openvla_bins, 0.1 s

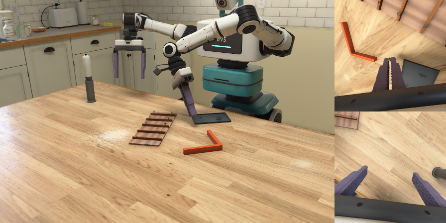R -177 -167 1557, -2 99 13, -97 -5 22, 117. L 98 6 1275, 30 95 -11, -25 19 95, 6. Base. Camera 1275, -3 -94 -35

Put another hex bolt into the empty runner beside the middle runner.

128 128 128 128 128 128 234 118 130 123 118 106 143 10 128 128 128
